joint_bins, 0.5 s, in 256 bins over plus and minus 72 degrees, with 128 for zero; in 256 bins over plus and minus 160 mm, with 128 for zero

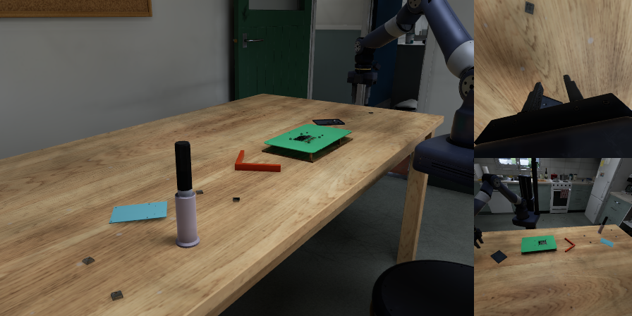R joints 13 52 62 1 66 62, 611 -127 82, 0 1 -100, -97 -25 0, 44. Torso joints 430. Base. Camera -510 1257 417, 78 -53 -33, -56 -83 -1

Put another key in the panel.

142 147 98 127 138 165 102 128 128 128 128
